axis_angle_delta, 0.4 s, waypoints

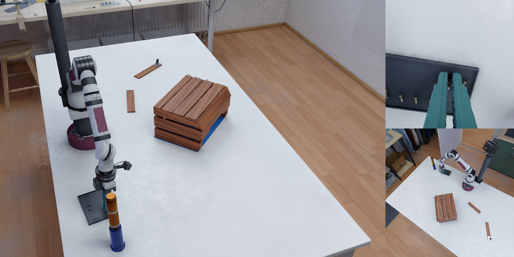R -3 -434 22, -10 -2 -99, 20 -98 0, 6. Camera -82 -1475 1144, 28 74 -61, 94 -35 2

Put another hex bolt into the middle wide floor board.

position: 10.6 6.7 7.9; rotation: 0.58 -0.60 0.55 25.8; gripper: 0.0
